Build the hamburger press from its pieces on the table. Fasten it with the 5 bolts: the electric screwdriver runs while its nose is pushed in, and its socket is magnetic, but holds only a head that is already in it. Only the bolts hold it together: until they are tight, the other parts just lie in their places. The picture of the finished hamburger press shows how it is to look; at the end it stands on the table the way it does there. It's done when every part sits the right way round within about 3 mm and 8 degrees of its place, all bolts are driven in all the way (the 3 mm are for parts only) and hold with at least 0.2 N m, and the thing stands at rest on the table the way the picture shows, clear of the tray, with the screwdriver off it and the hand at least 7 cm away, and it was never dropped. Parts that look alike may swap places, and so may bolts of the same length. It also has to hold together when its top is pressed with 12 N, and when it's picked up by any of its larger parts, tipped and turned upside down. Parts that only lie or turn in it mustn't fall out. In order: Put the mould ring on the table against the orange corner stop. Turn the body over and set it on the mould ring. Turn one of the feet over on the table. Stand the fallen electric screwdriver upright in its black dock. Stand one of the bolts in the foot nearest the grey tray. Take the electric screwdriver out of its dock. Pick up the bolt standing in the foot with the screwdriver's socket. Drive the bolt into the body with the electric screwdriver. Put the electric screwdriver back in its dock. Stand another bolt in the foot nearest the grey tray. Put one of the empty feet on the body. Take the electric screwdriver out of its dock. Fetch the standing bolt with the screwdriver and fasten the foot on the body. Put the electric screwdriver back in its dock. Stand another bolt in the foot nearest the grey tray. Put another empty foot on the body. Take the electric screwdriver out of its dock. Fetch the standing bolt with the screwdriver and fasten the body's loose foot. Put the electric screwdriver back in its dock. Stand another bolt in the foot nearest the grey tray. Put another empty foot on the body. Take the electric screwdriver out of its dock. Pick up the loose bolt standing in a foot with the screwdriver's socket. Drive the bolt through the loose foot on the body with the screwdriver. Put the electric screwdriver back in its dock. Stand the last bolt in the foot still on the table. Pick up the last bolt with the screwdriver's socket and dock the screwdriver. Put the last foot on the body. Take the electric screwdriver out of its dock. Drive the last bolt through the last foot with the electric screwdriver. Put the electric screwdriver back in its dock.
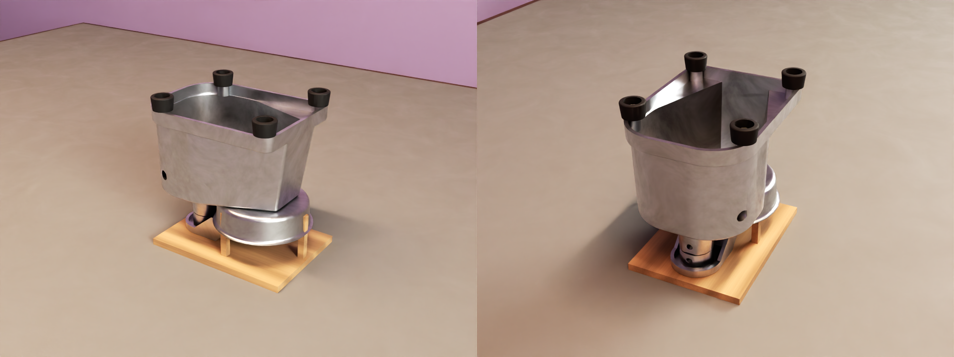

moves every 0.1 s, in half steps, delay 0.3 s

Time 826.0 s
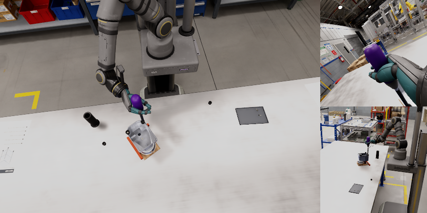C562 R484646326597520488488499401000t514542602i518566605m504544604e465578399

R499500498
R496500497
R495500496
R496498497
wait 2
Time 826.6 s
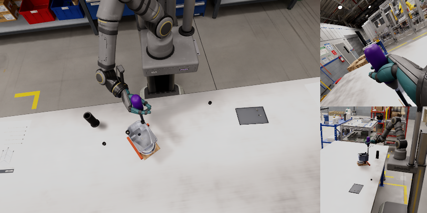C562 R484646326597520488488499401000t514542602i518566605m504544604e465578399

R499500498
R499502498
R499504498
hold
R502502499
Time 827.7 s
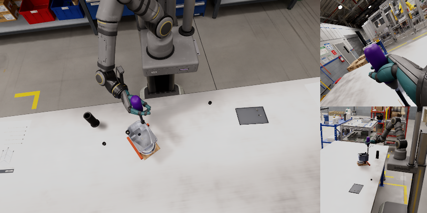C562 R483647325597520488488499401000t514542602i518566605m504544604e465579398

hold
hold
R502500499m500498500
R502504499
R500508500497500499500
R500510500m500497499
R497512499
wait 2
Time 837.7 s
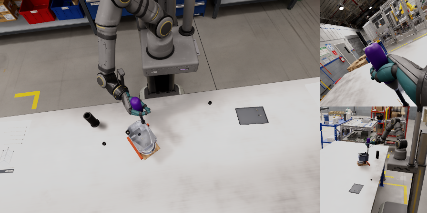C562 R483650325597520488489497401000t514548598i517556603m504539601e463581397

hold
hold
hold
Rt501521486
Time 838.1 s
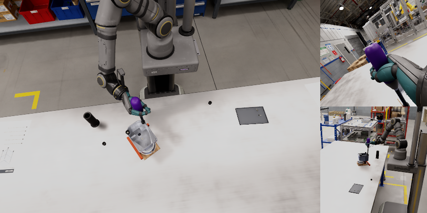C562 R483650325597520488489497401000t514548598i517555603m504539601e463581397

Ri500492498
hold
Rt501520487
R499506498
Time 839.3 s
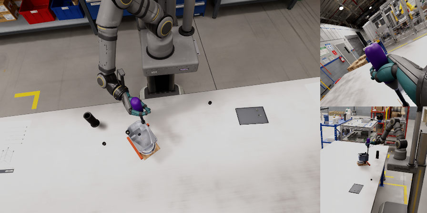C562 R483651325597520488489497401000t514548598i518555603m504539601e464581395

R492508464530502493500
R493510465528502494500
R500512470526500502500
R512514475519498510500
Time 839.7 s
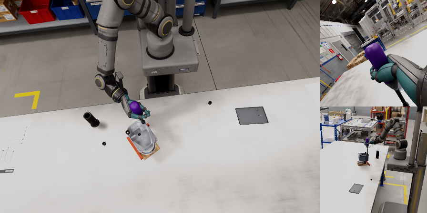C562 R483651322598519491489509401000t514548598i518555603m504539601e465581394

R524514485512498518500
R530518493506498524500t504523483i499491497m500495497
R531514499500496521500
R528514505495496516500t503523484
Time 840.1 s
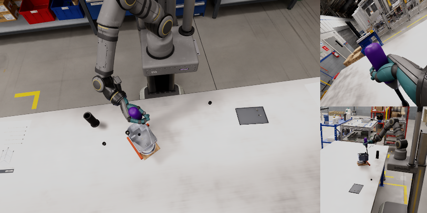C562 R483651318597523492488520403000t514548598i518554603m504538601e467580393

R518510508492496507500
R503504510491496496500m499495498
R490500507492498486500
R481498503494498481500
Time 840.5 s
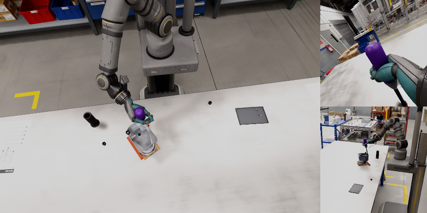C562 R486653318594533493486518403000t517548598i517554603m505538600e471578395

R477498499499500478500
R472500495504502478500t503523484
R472502490508502477500
R475504484512502480500
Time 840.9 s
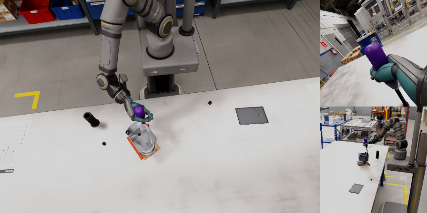C562 R485652320596528492488514402000t516548598i517554603m505538601e469578395

R486506483512500489500
R499510482513500500500
R511512487509498509500
R520512491506498515500
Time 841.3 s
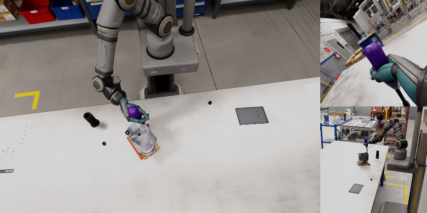C562 R482651319598518492489519402000t516548598i517554603m505538601e466581393

R519510494503496514500
R514512492503496510500
hold
hold
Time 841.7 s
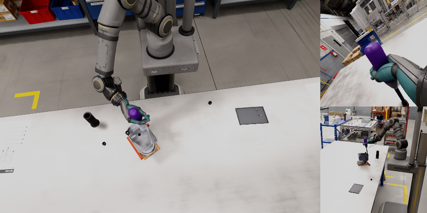C562 R483651318597523492487522403000t516548598i517554603m505538601e467580393

hold
Rt502522484
hold
R503508496501498502500
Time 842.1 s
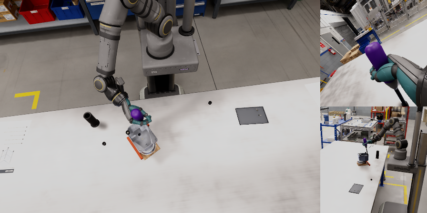C562 R484652317596526493487522403000t516548598i517554603m505538601e469579393

R511510499499498510500t502522485
R520510503497498515500
R522510506492496515500
R518508508491496509500
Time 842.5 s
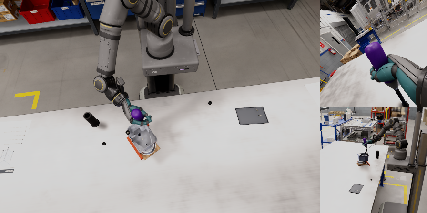C562 R484652317596527494487522403000t516549598i517554603m505538601e469579393

R505504509490496499500
R491500509493498490500
R481498503496500484500
R476500497500500479500
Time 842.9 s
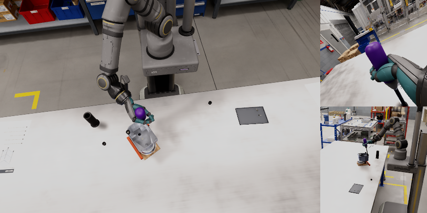C562 R487653318594533493487517402000t516548598i517554603m505538601e471578395

R470500491506502477500
R470502487512502475500
R472506481517502477500
R480510476519502485500
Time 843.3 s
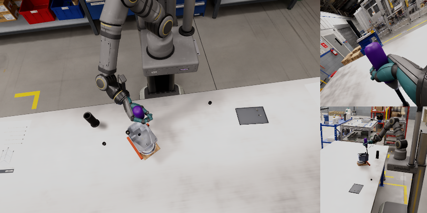C562 R485652319596526492488516402000t516548598i517554603m505538601e469579394

R493510479516500496500
R508512485514498509500
R520514491508498519500
R526518493506496519500
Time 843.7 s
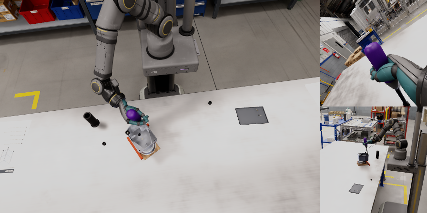C562 R481651317598516493489525404000t516548598i517554603m505538601e466582392

R520514496
Rt502522484
hold
hold
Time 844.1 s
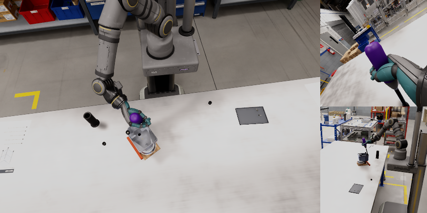C562 R484653315597525495488528405000t516549598i517555603m505537601e468581392

Rt502522485i500490497
hold
hold
R498504496502500499500
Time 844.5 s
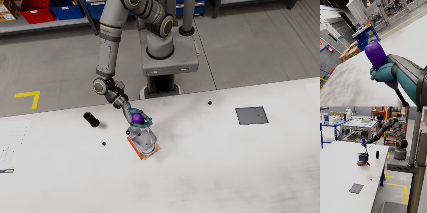C562 R485653315596527496488528405000t516549598i517555603m505537601e469580392

R499502494504500500500
R499500489506502499500
R500500487506502499500
R500500487506502499500
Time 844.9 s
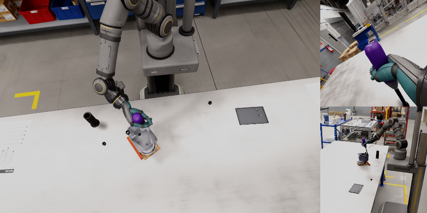C562 R485653315596527496488529405000t516549598i517555603m505537601e470580392

R501498488507500501500
R500496491
R499494494
R498490496
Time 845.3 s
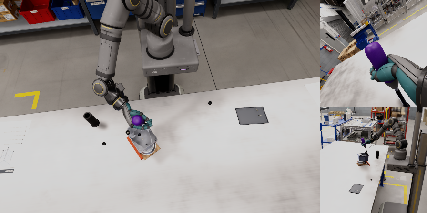C562 R485652313596527496487532406000t516549598i517555603m505537601e470580391

R498486501494500501500
R498480508487500500500
R499476514482500501500
R499482514484500500500
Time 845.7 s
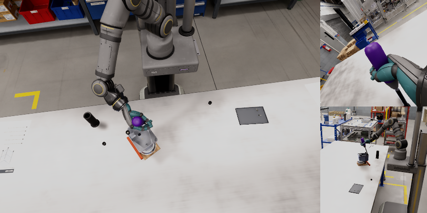C562 R485652312596527497487534407000t516549598i517555603m505537601e470580391

hold
R499496503
hold
hold
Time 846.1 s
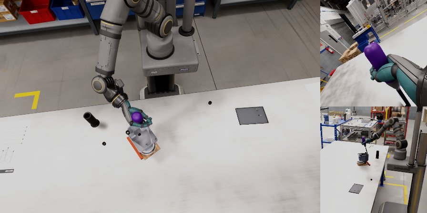C562 R485649314596527494487527404000t515549598i517554603m505538601e471578393

R500498500
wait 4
Rm500495497
hold
hold
Rm501496498
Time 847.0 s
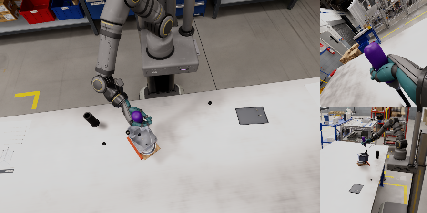C562 R485648314596526494487526404000t515549598i517554603m504538601e471578393

hold
hold
hold
hold
hold
hold
Rt505522485
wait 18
Rt504522484
hold
hold
Ri499489497
Rt505521485
hold
hold
hold
Rm501496499
